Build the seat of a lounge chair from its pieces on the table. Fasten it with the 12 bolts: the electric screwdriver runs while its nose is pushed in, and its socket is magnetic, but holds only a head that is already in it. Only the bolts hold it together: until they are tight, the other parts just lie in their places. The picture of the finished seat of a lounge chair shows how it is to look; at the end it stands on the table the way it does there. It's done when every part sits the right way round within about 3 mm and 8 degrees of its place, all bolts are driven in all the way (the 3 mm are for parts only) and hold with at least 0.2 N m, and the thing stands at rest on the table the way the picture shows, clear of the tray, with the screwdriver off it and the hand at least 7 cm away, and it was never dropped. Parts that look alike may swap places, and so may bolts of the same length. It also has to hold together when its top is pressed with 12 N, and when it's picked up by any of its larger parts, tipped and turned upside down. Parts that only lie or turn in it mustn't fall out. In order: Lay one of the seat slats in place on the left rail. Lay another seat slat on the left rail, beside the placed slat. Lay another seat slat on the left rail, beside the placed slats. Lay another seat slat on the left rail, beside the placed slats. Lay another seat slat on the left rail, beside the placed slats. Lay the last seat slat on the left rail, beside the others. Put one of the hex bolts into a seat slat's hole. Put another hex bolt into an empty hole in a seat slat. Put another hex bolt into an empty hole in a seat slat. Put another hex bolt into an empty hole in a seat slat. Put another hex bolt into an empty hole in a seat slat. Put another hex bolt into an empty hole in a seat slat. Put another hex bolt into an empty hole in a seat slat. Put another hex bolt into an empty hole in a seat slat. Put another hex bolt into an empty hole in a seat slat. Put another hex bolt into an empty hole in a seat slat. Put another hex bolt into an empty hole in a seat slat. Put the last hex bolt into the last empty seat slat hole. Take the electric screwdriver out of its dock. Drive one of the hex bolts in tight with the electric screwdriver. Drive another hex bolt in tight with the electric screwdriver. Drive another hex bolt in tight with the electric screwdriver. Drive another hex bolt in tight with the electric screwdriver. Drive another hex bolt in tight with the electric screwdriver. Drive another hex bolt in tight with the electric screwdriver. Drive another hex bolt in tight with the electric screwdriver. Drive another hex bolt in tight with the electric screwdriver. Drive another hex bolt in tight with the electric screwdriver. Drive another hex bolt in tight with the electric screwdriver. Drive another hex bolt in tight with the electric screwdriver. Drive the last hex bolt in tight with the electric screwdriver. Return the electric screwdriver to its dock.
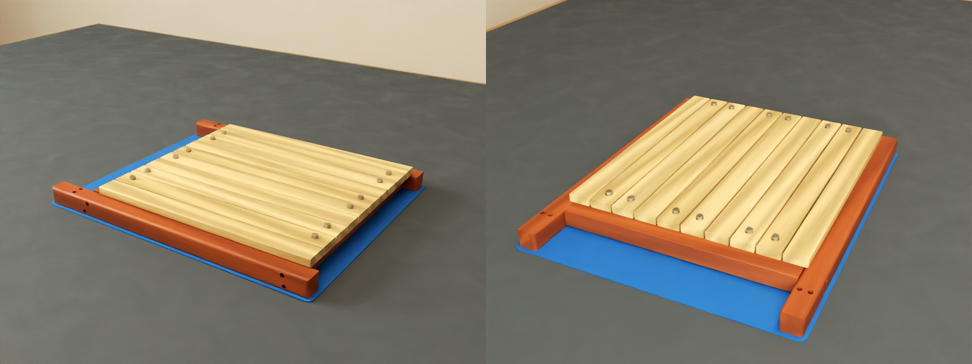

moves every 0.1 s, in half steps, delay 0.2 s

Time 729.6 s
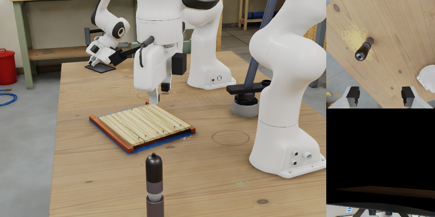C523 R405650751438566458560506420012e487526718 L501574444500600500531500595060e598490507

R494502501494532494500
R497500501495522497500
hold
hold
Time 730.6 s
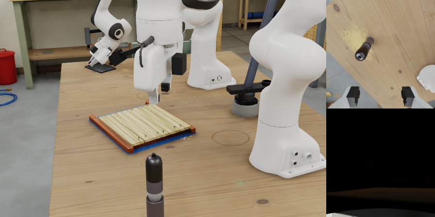C523 R404651751431566471539499408012e487525716 L501574444500600500531500595060e598490507

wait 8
R500496500
R499488502
R500476500504494501500
R504458491512480503500
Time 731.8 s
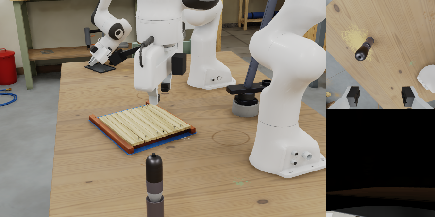C523 R404650751431566471539499408006e487524716 L501574444500600500531500595060e598490507

R511444472521462509500
R521438442528446511500
R532448414533436515500
R536464397534432517500
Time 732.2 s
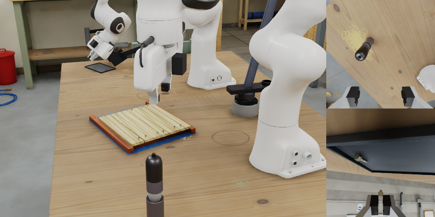C523 R406641748434567465555511417006e490519713 L501574444500600500531500595060e598490507

R541480393534430517500
R539490389533430519500
R539492389531430522500
R540498390528428523500
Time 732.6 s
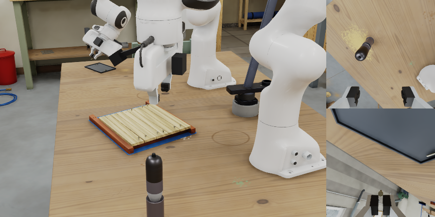C523 R414634727445570453583538459006e498509706 L501574444500600500531500595060e598490507

R539500392527428525500
R538502391526428526500
R537500393525428528500
R539498392522428529500
